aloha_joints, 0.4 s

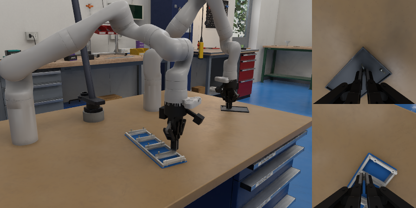R joints 64 64 61 76 -56 71 -162, 534 11 51, 0 0 -100, 30 -95 0, 5. L joints -35 39 19 115 -24 26 -7, 332 656 29, 1 7 -100, -98 20 0, 6. Camera 1093 -584 408, -71 65 -26, 67 74 1
[-0.616, 0.685, 0.339, 2.002, -0.416, 0.458, -0.120, 0.07, 1.112, 1.119, 1.071, 1.332, -0.985, 1.245, -2.827, 0.06]

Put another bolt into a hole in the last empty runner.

[-0.617, 0.690, 0.338, 1.997, -0.417, 0.459, -0.120, 0.15, 1.112, 1.119, 1.071, 1.332, -0.985, 1.245, -2.827, 0.00]
